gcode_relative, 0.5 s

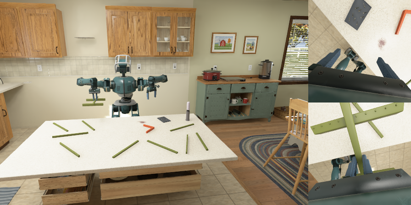R 433 -304 1005, 0 0 -100, 0 -100 0, 17. L 428 309 1009, -1 0 -100, 66 -75 0, 110. Base. Camera 2493 57 1568, -95 13 -29, 13 99 0

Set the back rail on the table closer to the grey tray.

T1 G91 G1 X20.4 Y74.2 Z-28.9 A0.0 B0.0 C0.0 S0.1
